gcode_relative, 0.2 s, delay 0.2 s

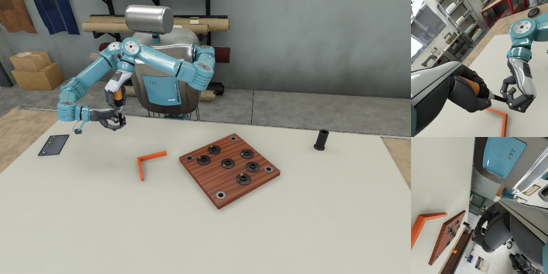R 578 -33 924, 32 87 -37, -94 35 0, 0, tips 19 40 106, 19 54 108, 7 45 64. L 581 -22 1034, 4 -5 -100, -96 29 -5, 21, tips 16 -22 125, 25 -60 126, 6 -57 125. Base. Camera 1351 481 1550, -76 -16 -63, -18 98 -3

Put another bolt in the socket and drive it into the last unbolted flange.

T1 M100 (thumb) -1.1 0.2 0.0
T2 G91 G1 X-2.2 Y6.1 Z3.5 A0.0 B0.0 C0.0 S6.4
